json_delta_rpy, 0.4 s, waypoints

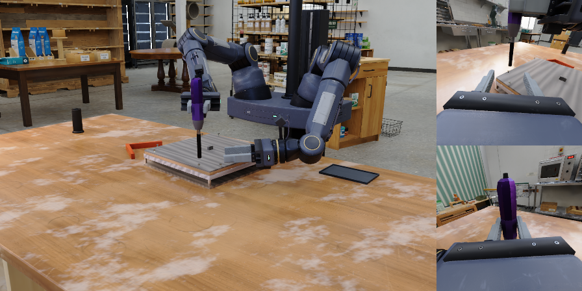R 747 166 215, 80 60 -3, 60 -80 0, 31. L 696 233 88, 60 -79 -9, -80 -60 0, 64. Base. Camera 1568 932 431, -74 -62 -27, -64 76 0

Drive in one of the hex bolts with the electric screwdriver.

{"right": {"position": {"x": 0.3, "y": 0.4, "z": -6.6}, "rotation": {"roll": 0.1, "pitch": -0.1, "yaw": 0.0}, "grip": 0.00}, "left": {"position": {"x": -0.1, "y": -0.1, "z": 0.0}}}
